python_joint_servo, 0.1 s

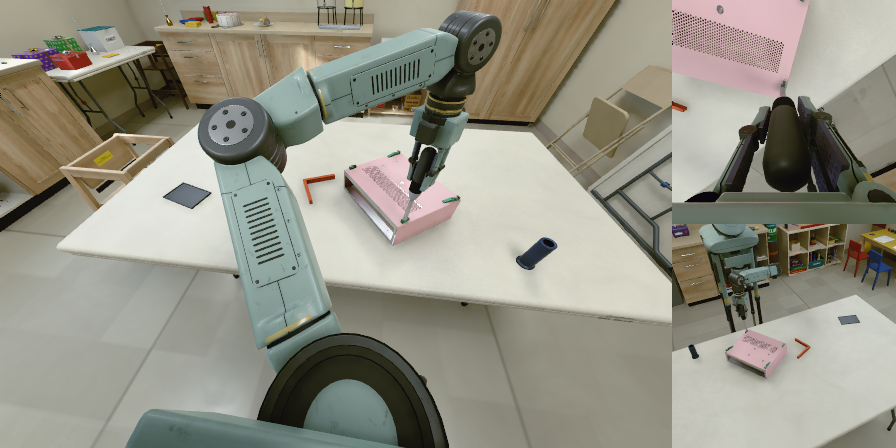R joints -38 111 73 97 65 103 -25, 683 -127 254, -1 -1 -100, -64 -77 1, 32. Torso joints 607. Base. Camera 233 11 574, 65 9 -75, 13 -99 0
arm.servo_j([-0.658, 1.945, 1.282, 1.688, 1.141, 1.791, -0.440])
arm.gripper.move(0.032)
torso.move(0.607)
base.move(0.000, 0.000, 0.000)

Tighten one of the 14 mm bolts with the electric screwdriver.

arm.servo_j([-0.658, 1.940, 1.286, 1.690, 1.141, 1.788, -0.439])
arm.gripper.move(0.000)
